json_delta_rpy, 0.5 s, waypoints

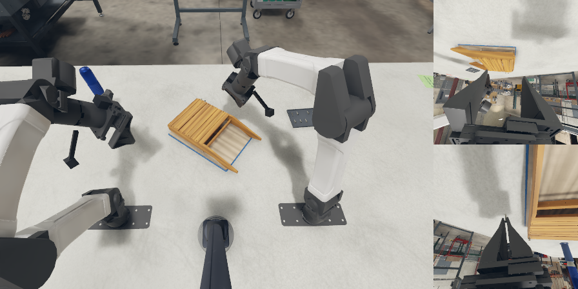R 448 -102 845, 38 22 -90, -78 60 -18, 6. L 247 256 940, 45 -48 -75, 76 65 3, 70. Camera -90 -1 1392, 55 -1 -84, -2 -100 0

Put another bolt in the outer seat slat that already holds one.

{"right": {"position": {"x": -52.7, "y": 187.8, "z": 30.2}, "rotation": {"roll": 17.8, "pitch": -10.8, "yaw": 4.8}, "grip": 0.00}, "left": {"position": {"x": 0.2, "y": 0.0, "z": 0.2}}}
